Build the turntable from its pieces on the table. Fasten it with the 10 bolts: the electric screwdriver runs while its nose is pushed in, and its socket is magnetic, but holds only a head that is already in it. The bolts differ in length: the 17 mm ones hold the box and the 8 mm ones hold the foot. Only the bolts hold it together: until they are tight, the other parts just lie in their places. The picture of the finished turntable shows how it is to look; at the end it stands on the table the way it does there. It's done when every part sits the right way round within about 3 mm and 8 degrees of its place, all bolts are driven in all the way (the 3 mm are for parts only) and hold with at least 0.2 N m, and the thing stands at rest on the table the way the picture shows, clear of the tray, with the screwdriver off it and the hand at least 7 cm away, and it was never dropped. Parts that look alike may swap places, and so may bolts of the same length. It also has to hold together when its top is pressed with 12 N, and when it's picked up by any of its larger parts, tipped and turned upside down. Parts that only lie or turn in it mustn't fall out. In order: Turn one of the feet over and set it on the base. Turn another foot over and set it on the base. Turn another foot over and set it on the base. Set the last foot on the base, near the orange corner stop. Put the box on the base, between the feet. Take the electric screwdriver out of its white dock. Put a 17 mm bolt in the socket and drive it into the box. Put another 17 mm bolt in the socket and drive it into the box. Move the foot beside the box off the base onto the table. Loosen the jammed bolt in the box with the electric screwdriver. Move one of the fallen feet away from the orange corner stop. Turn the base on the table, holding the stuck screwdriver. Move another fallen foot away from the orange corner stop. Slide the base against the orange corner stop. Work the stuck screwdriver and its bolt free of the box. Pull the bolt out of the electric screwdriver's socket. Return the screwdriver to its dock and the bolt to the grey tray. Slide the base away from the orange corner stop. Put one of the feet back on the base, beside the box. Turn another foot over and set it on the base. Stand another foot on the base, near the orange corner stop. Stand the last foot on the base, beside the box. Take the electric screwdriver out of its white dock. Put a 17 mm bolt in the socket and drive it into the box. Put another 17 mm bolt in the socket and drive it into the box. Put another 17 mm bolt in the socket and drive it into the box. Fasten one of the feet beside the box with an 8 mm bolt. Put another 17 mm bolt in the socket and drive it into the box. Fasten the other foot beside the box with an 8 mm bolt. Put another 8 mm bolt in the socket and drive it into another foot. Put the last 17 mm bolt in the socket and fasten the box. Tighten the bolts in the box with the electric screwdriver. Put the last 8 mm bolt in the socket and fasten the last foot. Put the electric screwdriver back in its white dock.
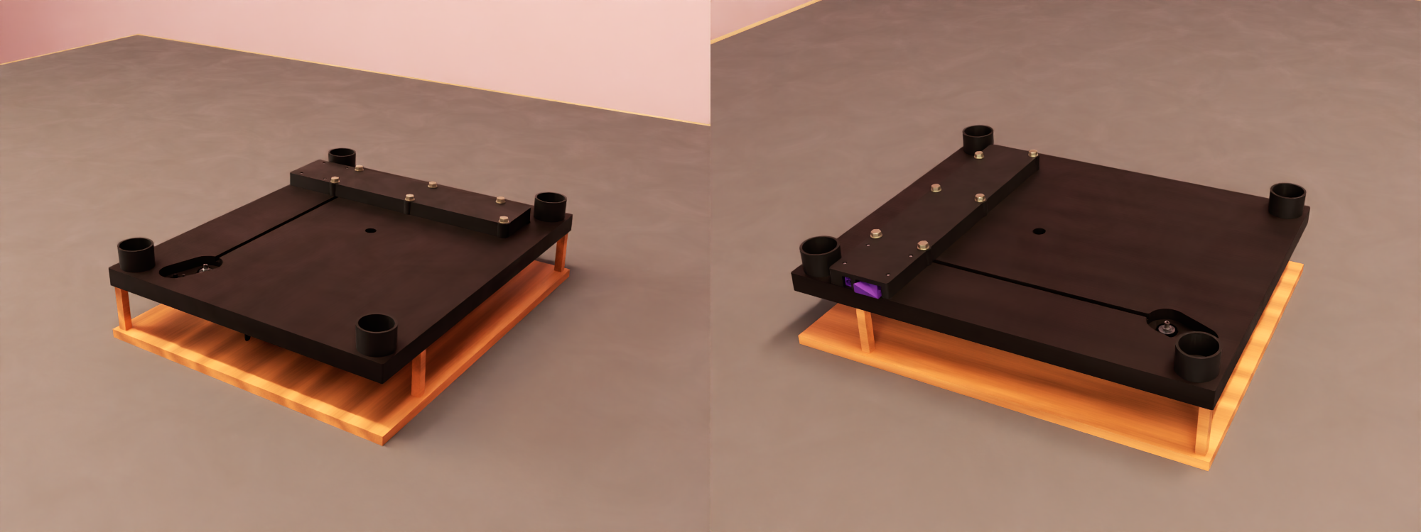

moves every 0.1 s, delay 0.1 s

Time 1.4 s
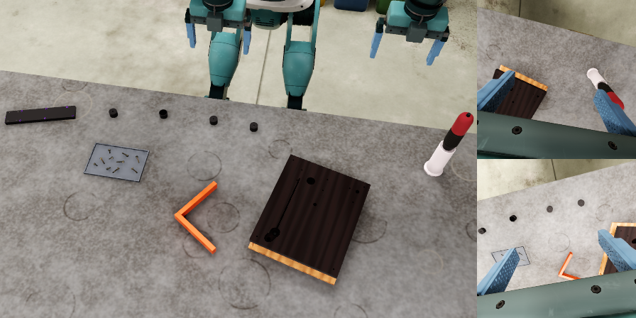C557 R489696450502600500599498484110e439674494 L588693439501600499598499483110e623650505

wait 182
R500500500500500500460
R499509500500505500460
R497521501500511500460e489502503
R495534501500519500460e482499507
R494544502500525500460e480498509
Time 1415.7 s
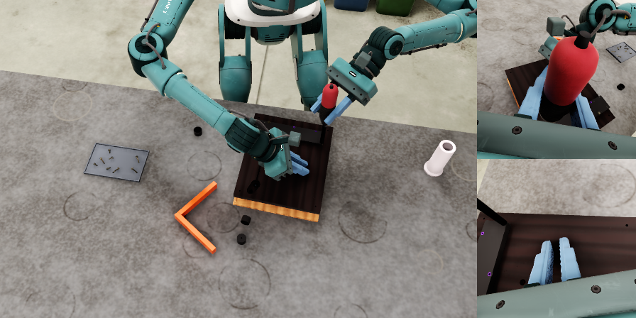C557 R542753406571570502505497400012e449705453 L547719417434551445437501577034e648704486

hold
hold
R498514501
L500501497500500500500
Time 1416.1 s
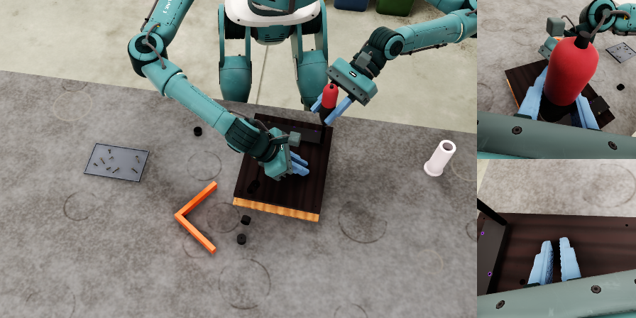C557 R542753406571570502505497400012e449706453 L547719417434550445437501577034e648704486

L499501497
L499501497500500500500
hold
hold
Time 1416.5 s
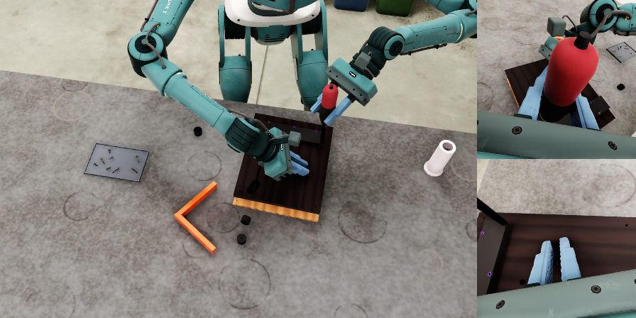C557 R542753406571570502505497400011e449706453 L547719417434551445436500577034e648704485

hold
hold
hold
hold
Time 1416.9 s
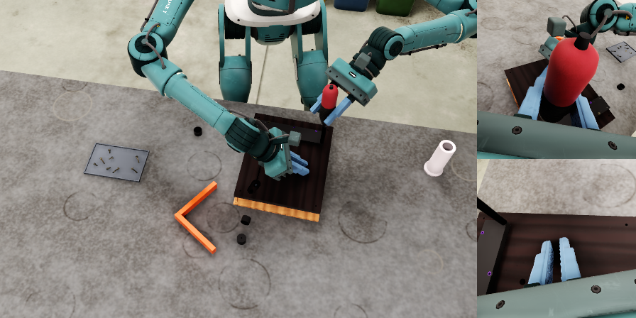C557 R542753406571570502505497400011e449706453 L547719417434552445437501577034e648704485

hold
hold
hold
L500501497
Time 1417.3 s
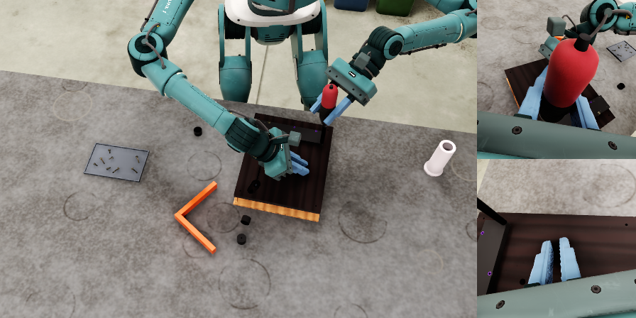C557 R542753406571570502505497400011e449706453 L547719417434552446437501577034e648704485

hold
hold
hold
hold
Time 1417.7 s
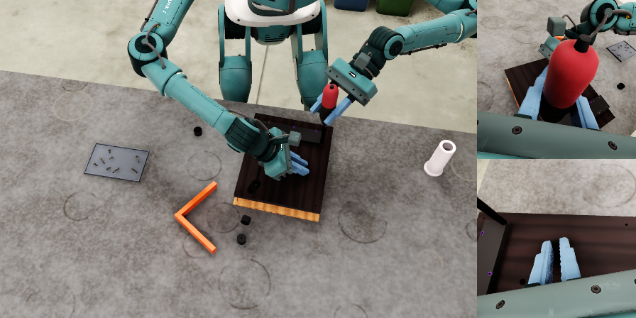C557 R542753406571570502505497400011e449706453 L547719417434552446437501577034e648704485

hold
hold
hold
L500501498
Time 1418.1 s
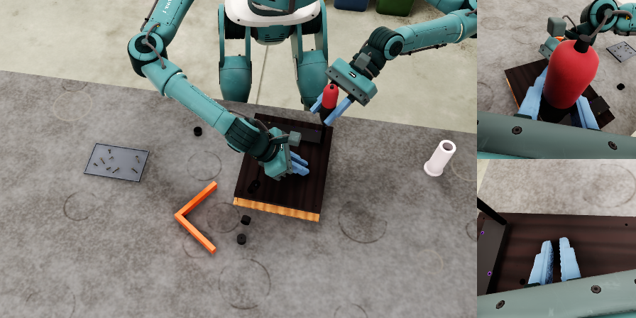C557 R542753406571570502505497400011e449706453 L547719417434552446437501577034e648704485

hold
hold
hold
hold
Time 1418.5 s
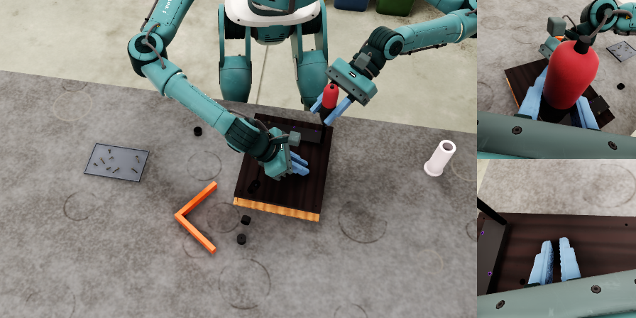C557 R542753406571570502505497400011e449706453 L547719417434552446437501577034e648704485

hold
hold
hold
hold
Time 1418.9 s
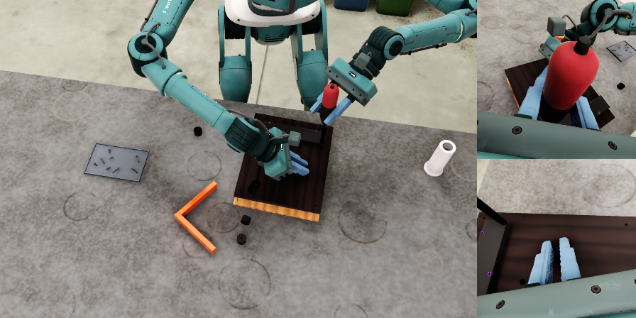C557 R542753406571570502505497400011e449706453 L547719417434552446437500577034e648704485

hold
hold
hold
hold
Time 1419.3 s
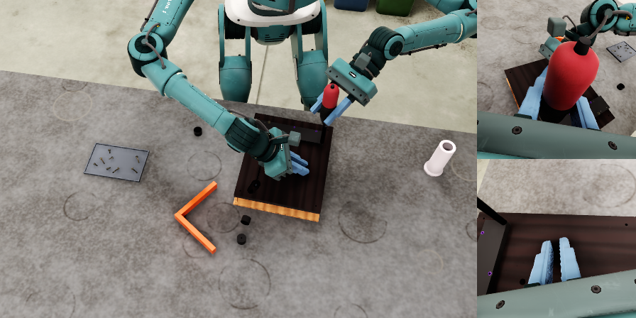C557 R542753406571570502505497400011e449706453 L547719417434552446437500577034e648704485

hold
hold
hold
hold
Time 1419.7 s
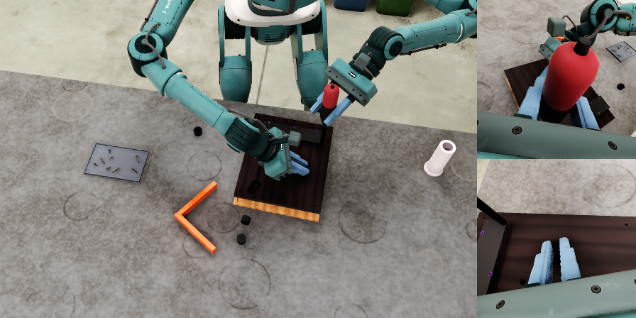C557 R542753406571570502505497400011e449706453 L547719417434552446437500577034e648704485

hold
hold
hold
hold
